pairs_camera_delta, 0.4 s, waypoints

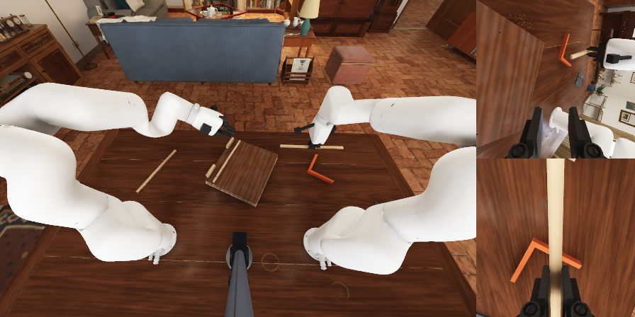R 351 -69 822, 1 59 81, 4 -81 58, 10. L -43 -117 753, 84 34 43, 55 -48 -68, 27. Camera 799, 0 -59 -81

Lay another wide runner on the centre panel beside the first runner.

R: position x=-87 y=+3 z=-29 rotation rx=+2.7 ry=-20.0 rz=-24.6 grip=-10 | L: position x=+0 y=+0 z=+0 rotation rx=+0.0 ry=+0.0 rz=-0.1
